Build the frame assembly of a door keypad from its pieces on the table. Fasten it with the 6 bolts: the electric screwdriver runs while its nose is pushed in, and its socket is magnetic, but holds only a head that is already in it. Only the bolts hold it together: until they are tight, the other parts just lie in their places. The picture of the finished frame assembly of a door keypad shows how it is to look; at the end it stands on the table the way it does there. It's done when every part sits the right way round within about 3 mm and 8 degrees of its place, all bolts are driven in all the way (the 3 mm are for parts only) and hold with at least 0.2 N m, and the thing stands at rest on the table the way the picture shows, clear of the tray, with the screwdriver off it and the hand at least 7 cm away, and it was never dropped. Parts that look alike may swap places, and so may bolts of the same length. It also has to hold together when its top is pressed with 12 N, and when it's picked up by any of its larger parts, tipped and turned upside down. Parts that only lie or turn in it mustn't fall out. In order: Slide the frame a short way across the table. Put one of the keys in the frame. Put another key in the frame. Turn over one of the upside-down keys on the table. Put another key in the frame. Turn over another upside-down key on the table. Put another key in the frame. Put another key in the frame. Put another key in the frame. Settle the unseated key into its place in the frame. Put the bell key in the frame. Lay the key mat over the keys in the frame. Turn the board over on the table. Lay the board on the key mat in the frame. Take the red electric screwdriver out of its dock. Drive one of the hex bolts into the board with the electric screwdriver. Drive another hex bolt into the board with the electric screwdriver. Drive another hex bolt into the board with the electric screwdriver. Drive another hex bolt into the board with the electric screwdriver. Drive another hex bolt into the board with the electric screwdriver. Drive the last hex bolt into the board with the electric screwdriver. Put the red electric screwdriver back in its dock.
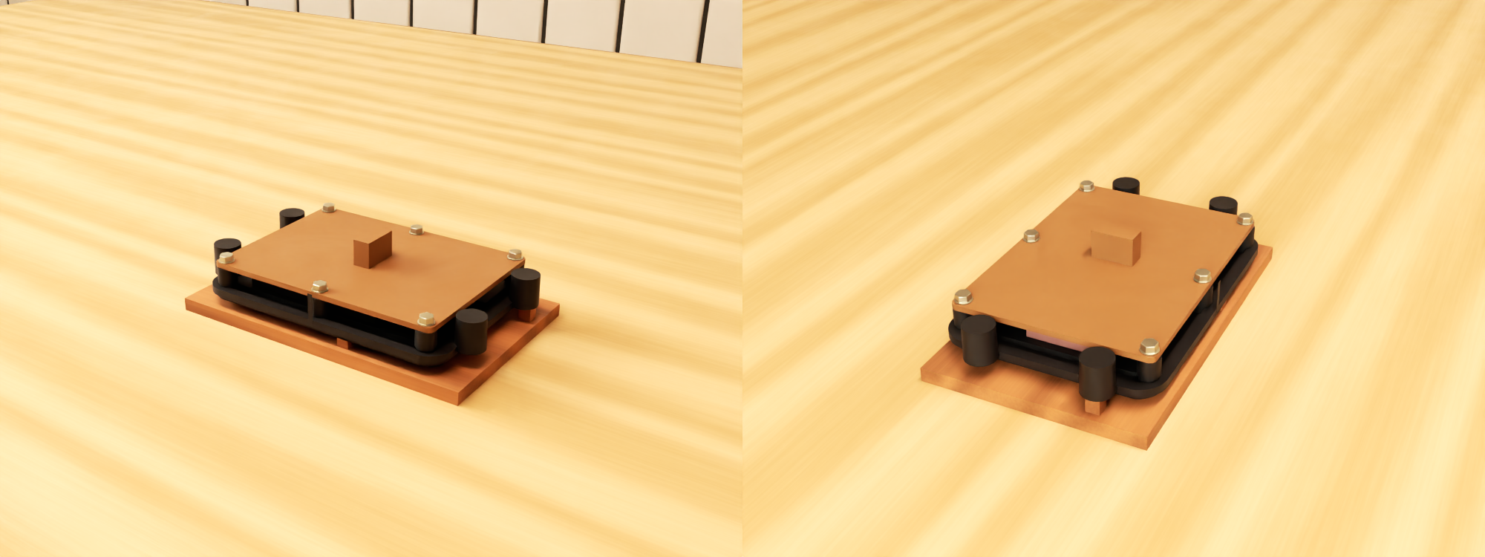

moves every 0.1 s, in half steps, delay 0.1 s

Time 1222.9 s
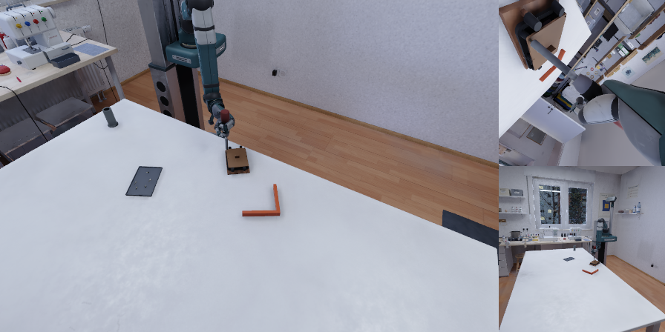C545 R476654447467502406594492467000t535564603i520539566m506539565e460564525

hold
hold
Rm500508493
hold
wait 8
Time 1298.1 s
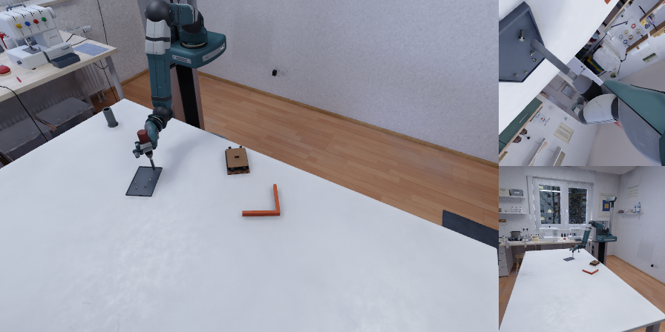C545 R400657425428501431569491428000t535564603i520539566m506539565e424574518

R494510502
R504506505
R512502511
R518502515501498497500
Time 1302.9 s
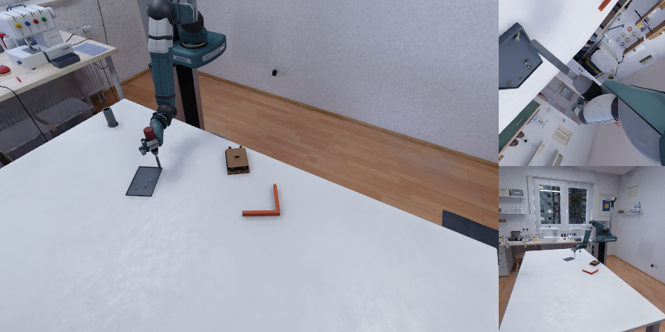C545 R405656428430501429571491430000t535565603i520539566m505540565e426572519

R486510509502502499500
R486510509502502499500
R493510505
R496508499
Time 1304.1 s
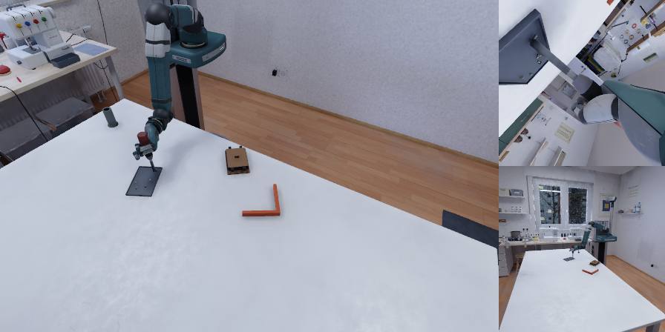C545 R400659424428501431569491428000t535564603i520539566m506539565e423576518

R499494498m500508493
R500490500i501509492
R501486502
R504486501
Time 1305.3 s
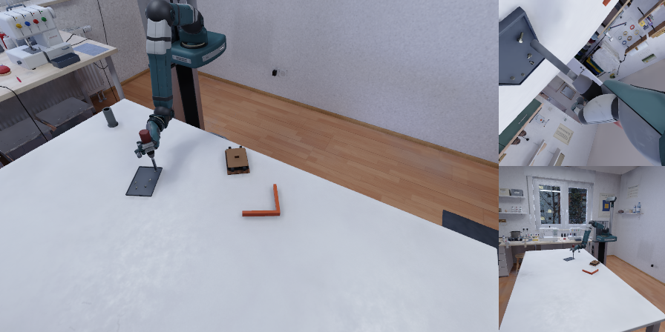C545 R402657424429501430570491429000t535564603i520539566m505539565e425574518

hold
hold
Rm500509494
hold
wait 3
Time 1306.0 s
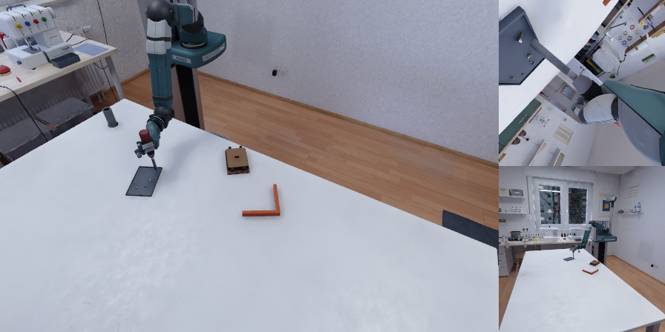C545 R402657424429501430570491429000t535564603i520539566m505539565e425574518

hold
hold
Rm501508493
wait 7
Rm500508492
hold
hold
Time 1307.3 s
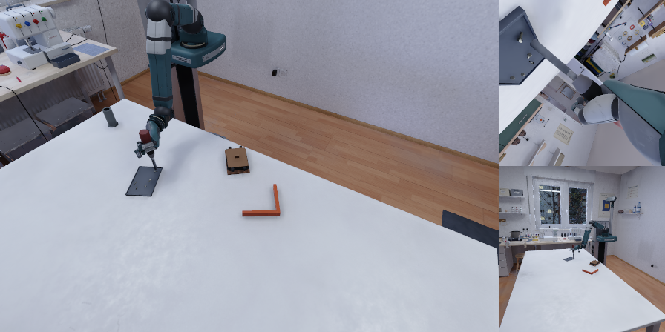C545 R402657424429501430570491429000t535564603i520539566m506539565e425574518

hold
Rm500508493
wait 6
R493502509
R485504518502502499500
R485508518501502497500
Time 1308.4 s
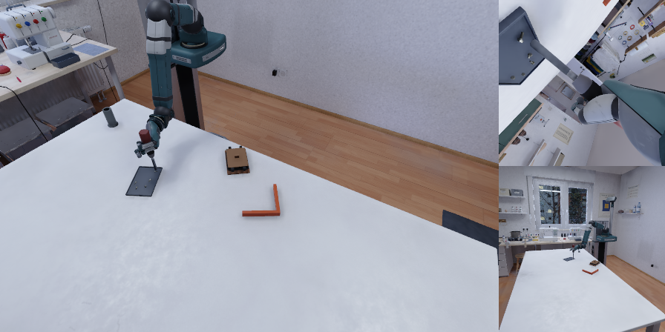C545 R401657425428501430569491429000t535564603i520539566m505539565e424574518

R489510512499502498500
R494510506i501508491
R496508501
R499504496
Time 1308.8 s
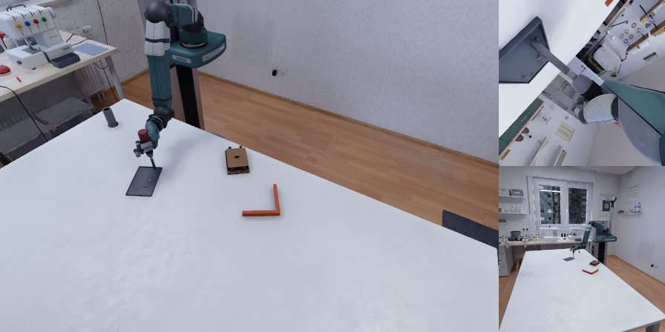C545 R399659428427502431568491428000t535564603i520539566m505539565e423575518

R501502491
R500500489
R500498489
hold
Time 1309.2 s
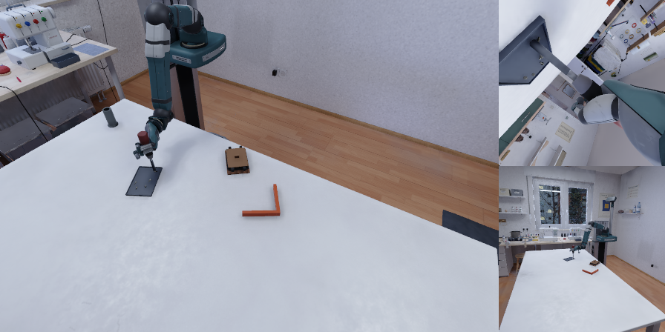C545 R399660426427501431568491428000t535564603i520539566m505539565e423576518

hold
hold
R500496500
R500492500i502509492
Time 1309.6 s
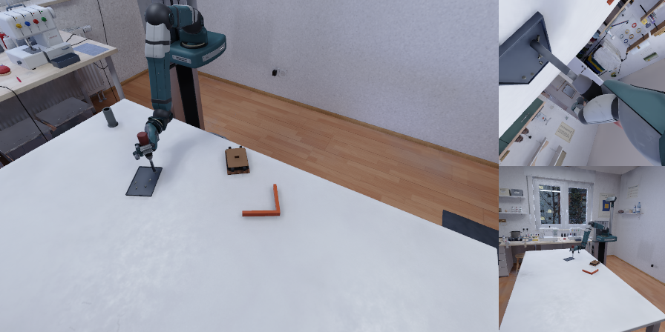C545 R399660425428501431569491428000t535564603i520539566m505539565e423577518

R500488500
R507486495
R514484491502498499500
R518488490500498500500
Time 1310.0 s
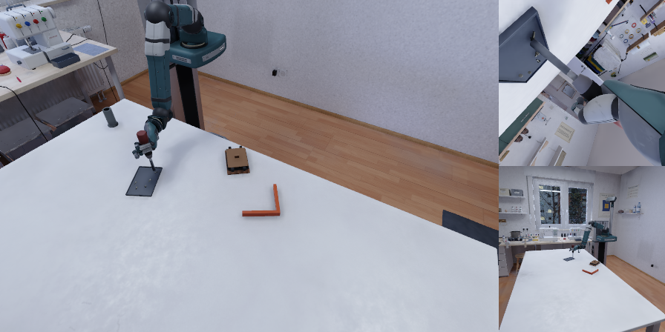C545 R400658425428502431569491428000t535564603i520539566m505539565e424575518

R516492492500498500500
R511498494
R506498498
hold
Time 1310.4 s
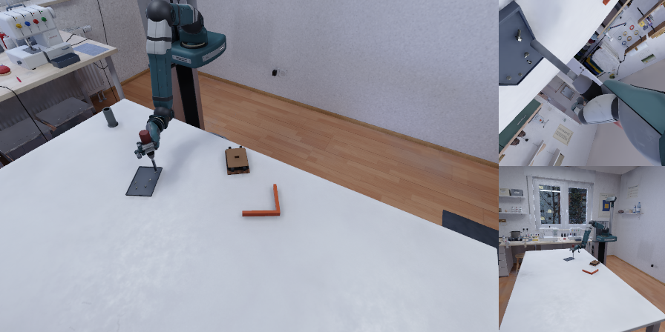C545 R403656423429501430570491429000t535564603i520539566m505539565e425574518

hold
R500498500501500497500
hold
hold
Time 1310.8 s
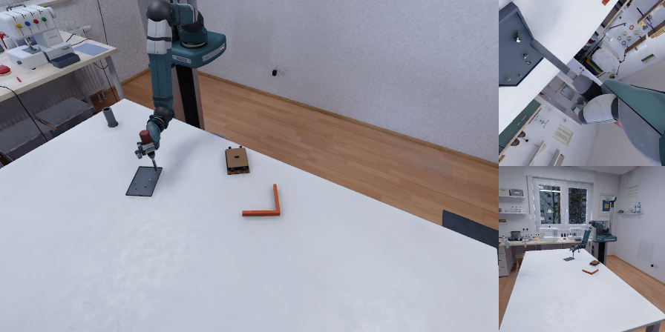C545 R403656423429502429570491429000t535564603i520539566m505539565e425574518

R500500500500500500500i501509492
hold
Rm500509494
hold
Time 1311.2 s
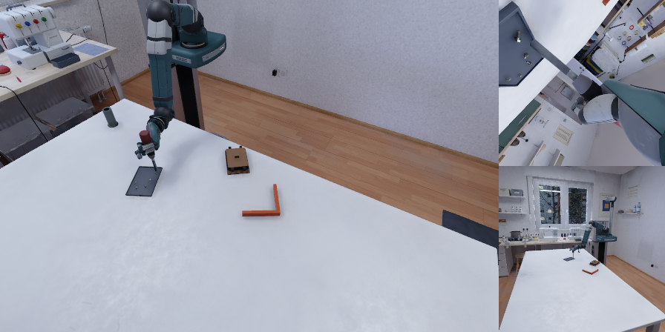C545 R403656423429501429570491429000t535564603i520539566m505539565e425574518

hold
hold
hold
hold
Rm501508493
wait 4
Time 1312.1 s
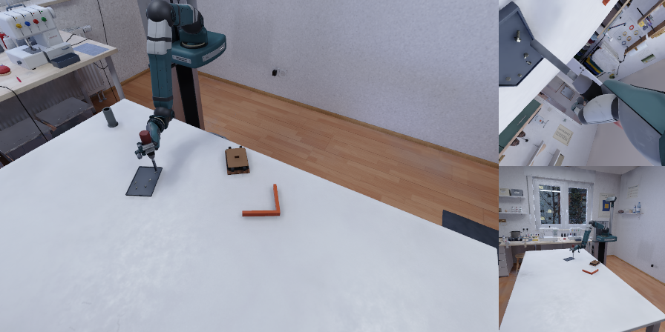C545 R403656423429501429570491429000t535564603i520539566m506539565e425574518

hold
Ri501508491
Rm500508492
hold
hold
hold
hold
Rm500508493
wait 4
R495502504
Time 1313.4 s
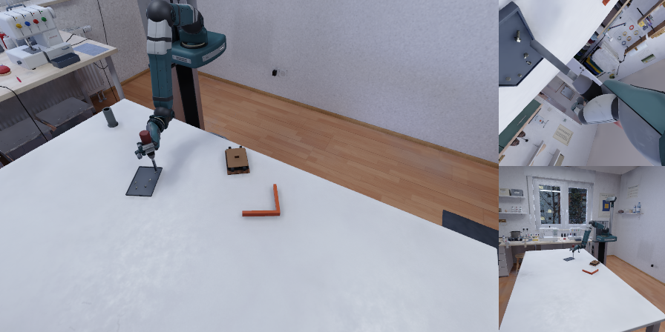C545 R403656423429501429570491429000t535564603i520539566m505539565e425574518

R487508505499502498500
R487512505
R492512503
R500508506
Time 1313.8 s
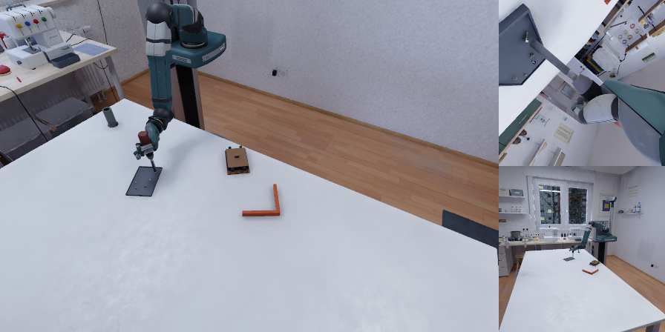C545 R401658423428501430569491429000t535564603i520539566m505539565e424576518

R505502515
R510498522
R513498525
R510498518i502509492
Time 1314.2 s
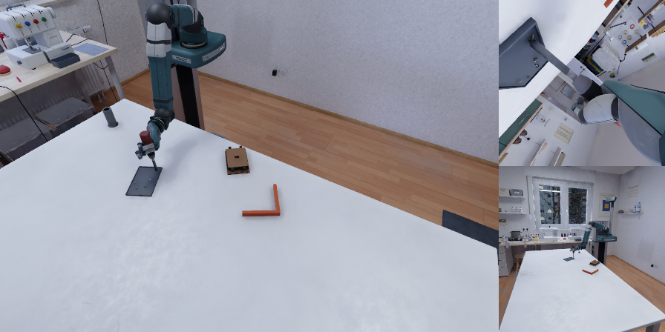C545 R402659426429501430570491429000t535564603i520539566m505539565e424576518

R505498507500500500500
R501496502
R498494501i501509492
R497490499
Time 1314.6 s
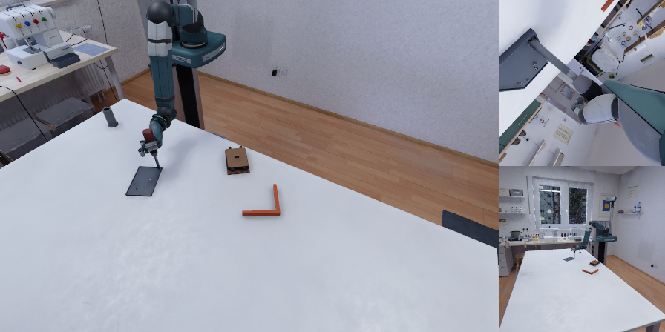C545 R403659428429501430570491429000t535564603i520539566m505539565e425575518

R499490498
R504490499
R508490499502498499500m501509494
R509492497
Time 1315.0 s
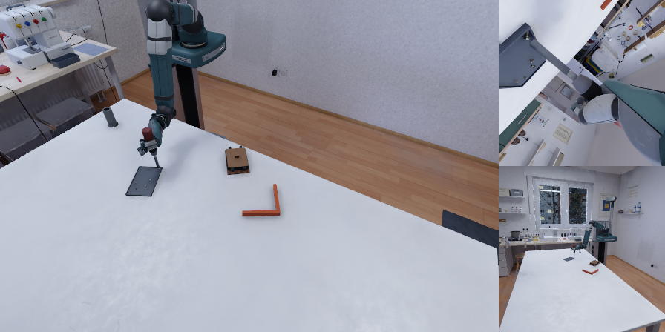C545 R403657428429501430570491429000t535564603i520539566m505539565e425573519

R509496497
Rm500508493
hold
hold
